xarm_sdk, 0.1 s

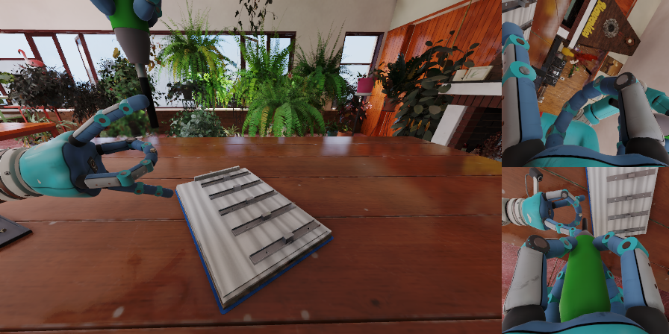R 424 -11 322, 2 -1 -100, -71 -71 -1, 27, tips 0 -21 122, 20 0 122, 0 20 122, -21 0 122. L 428 -3 157, -1 -100 2, 97 0 25, 0, tips 0 5 111, 82 0 119, 0 -6 111, -76 0 122. Base. Head -24 25. Camera 162 -37 245, 83 -36 -42, -40 -92 0
right.set_servo_cartesian([423.9, -10.7, 322.1, -179.6, -0.9, -45.0])
right.set_gripper_position(183)
right.move_thumb(0.0, -20.8, 121.9)
right.move_index(20.1, 0.0, 122.2)
right.move_middle(0.0, 19.8, 122.4)
right.move_ring(-20.6, 0.0, 122.1)
left.set_servo_cartesian([428.1, -3.2, 157.1, 86.4, 75.8, -3.9])
left.set_gripper_position(0)
left.move_thumb(0.0, 5.1, 110.9)
left.move_index(82.2, 0.0, 119.3)
left.move_middle(0.0, -5.7, 111.0)
left.move_ring(-75.8, 0.0, 121.8)
base.move(0.0, 0.0, 0.0)
head.move(-23.8, 25.0)

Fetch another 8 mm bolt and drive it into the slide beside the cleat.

right.set_servo_cartesian([423.6, -11.1, 322.7, -179.7, -0.8, -48.5])
right.set_gripper_position(86)
right.move_thumb(0.0, 8.2, 101.1)
right.move_index(-19.9, 7.0, 90.3)
right.move_middle(2.0, -22.3, 84.4)
right.move_ring(16.3, 8.0, 94.1)
left.set_servo_cartesian([428.1, -2.7, 162.7, 86.5, 75.8, -3.9])
left.move_thumb(0.0, -1.6, 105.8)
left.move_index(84.3, 0.0, 117.3)
left.move_middle(0.0, 4.4, 102.9)
left.move_ring(-75.6, 0.0, 122.0)
head.move(-23.9, 25.0)
